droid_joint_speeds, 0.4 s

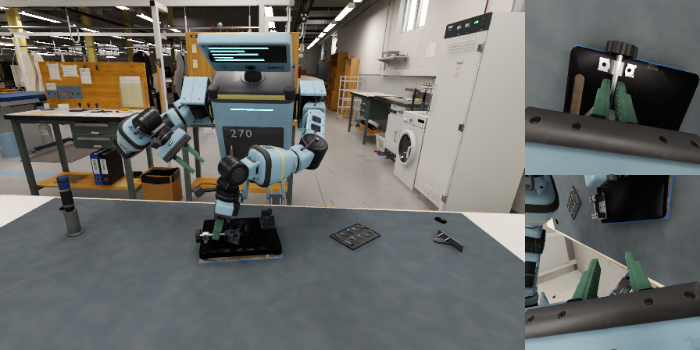R joints 66 52 -30 121 101 -80 39, 426 -162 976, 0 73 -68, 25 -66 -71, 38. L joints 95 0 -75 58 -111 76 -26, 590 -64 812, 7 -26 -96, -98 -18 -2, 9. Torso joints 406. Base. Camera 1337 122 1271, -94 -6 -33, -7 100 1

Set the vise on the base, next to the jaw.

[0.00, 0.00, 0.00, 0.00, 0.00, 0.00, 0.00, 0.66, 0.00, -0.01, 0.00, -0.03, 0.00, -0.01, -0.02, 1.00, 0.000, 0.000, 0.000, 0.000]
